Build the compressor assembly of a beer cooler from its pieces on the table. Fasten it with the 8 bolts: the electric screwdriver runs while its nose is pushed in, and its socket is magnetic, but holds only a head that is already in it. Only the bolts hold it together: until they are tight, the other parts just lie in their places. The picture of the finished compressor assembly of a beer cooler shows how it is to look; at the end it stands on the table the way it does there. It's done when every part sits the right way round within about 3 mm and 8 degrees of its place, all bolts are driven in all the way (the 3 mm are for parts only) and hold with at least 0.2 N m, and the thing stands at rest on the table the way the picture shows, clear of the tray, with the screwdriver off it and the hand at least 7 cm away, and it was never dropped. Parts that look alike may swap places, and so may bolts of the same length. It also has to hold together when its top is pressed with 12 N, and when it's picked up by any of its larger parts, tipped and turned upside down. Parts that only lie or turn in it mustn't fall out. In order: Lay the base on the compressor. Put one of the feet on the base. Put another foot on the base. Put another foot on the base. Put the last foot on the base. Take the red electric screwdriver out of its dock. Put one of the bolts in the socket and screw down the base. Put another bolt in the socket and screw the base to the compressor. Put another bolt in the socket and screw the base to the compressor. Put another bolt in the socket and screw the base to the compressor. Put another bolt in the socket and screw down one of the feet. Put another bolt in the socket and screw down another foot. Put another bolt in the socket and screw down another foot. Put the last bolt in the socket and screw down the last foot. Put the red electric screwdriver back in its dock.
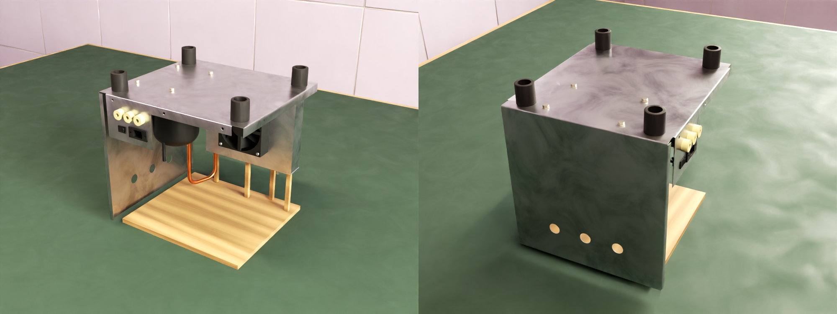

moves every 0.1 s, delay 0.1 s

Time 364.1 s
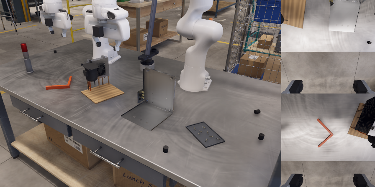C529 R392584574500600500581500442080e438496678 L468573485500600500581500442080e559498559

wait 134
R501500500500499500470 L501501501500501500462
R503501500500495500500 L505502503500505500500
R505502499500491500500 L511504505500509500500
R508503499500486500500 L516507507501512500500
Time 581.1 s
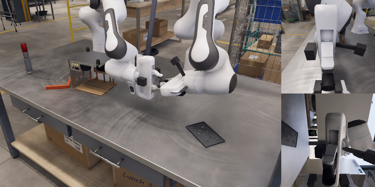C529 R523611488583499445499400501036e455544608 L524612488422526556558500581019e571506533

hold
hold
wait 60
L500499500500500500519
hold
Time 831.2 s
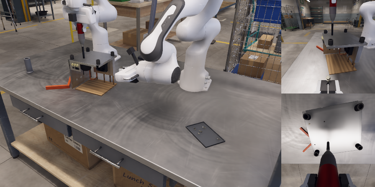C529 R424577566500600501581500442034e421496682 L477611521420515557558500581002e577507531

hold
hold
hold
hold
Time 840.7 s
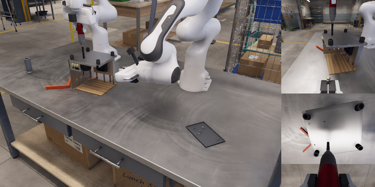C529 R424577566500600501581501442034e421496682 L477611521420515557558501581002e577507531

R500499501
hold
R500500500
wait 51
R500499500
R500495500
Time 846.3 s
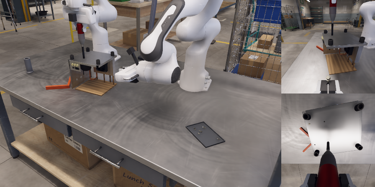C529 R424577566500600500581500442034e421496682 L477611521420515557558500581002e577507531

R499489499e496501502
R499480499
R500476500
R501475500
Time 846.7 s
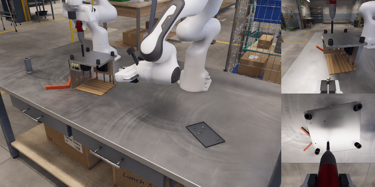C529 R424573566500600501581500442034e420496683 L477611521420516557558500581002e577507531

R501478498
R509486491
R519494484
R530497477
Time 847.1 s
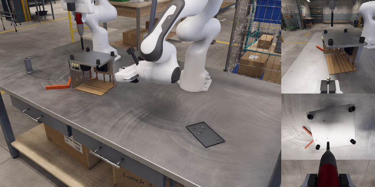C529 R425564565500600500581500442034e420496683 L477611521419516557558501581002e577507531

R535496471
R539497468
R538497467
R539496468
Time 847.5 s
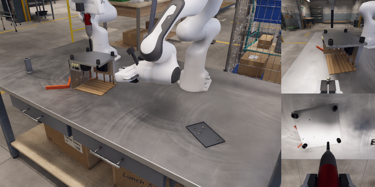C529 R440563553500600501581501442034e426496671 L477611521420516557558500581002e577506531

R539495468
R540495467
R539495467
R540496468
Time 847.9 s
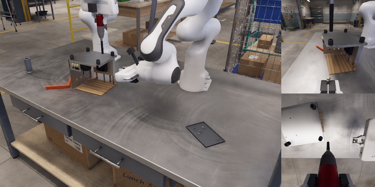C529 R456561539500600501581501442034e434498656 L477611521420516557558500581002e577506531

R539497468
R536501471
R529506476e520517474
R517513485
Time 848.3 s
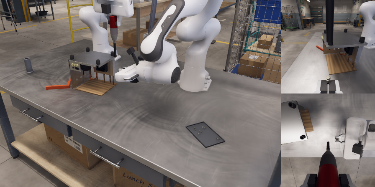C529 R473560525500600501581501442034e443505641 L477611521420516557558500581002e576506531

R506516493
R500510498499500500500
R500503500 L500500500
hold
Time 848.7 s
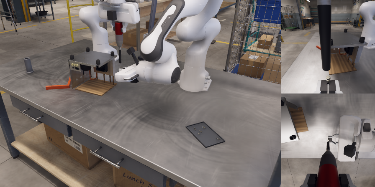C529 R477566521500600501581500442034e446509636 L477611521419515557558500581002e577507531

hold
hold
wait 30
R500500500500501500500
R500500500500504500500
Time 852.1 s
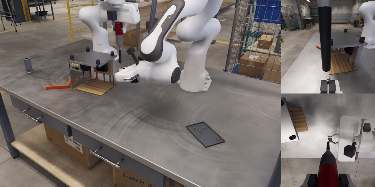C529 R477566521500600500581500442034e446509636 L477611521420515557558500581002e577507531

R500501501500508500500
R501503501500512500500
R501504501500514500500
R500504500500515500500
